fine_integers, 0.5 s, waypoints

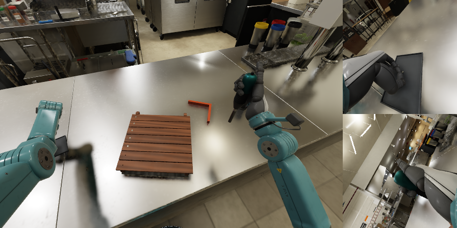R 517 -175 350, 46 79 40, 87 -50 -1, 0, tips 67 96 78, 20 30 80, 5 25 66. L 452 540 -1, 6 16 -99, 94 -33 0, 0, tips 18 -41 104, 19 -54 106, 7 -45 62. Base. Head 0 48. Camera 151 0 591, 67 0 -74, 0 -100 0
51693,-17463,34959,-11907,-6818,-18106,0,6660,9605,7779,2027,2953,7962,490,2550,6557,45206,54047,-104,-24761,-17602,-2174,0,1822,-4092,10438,1922,-5410,10614,660,-4519,6249,0,0,0,-10,8386

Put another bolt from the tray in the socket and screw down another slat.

51693,-16663,35359,-11864,-6987,-17952,0,6457,9599,7955,2094,2901,6867,482,2893,6111,45205,52547,3396,-25492,-17108,-2976,32,1848,-4503,10224,2016,-4872,10330,663,-4495,6267,-20,61,7,-13,8385
